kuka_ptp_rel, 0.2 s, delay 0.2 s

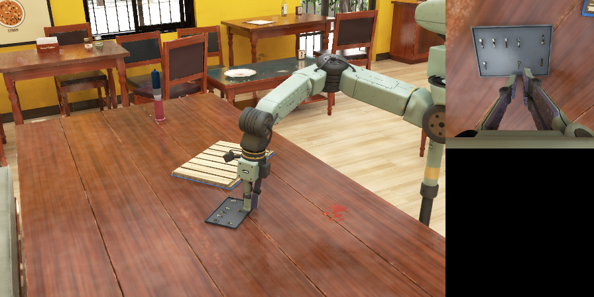R joints 69 104 -97 100 -84 80 82, 732 -191 37, 7 -8 -99, -79 -62 -1, 11. Torso joints 593. Base. Camera 1226 836 690, -35 -85 -39, -92 40 -5

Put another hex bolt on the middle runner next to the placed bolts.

PTP_REL {A1 -0.90, A2 -0.44, A3 -0.37, A4 -3.41, A5 0.12, A6 0.23, A7 -1.68}
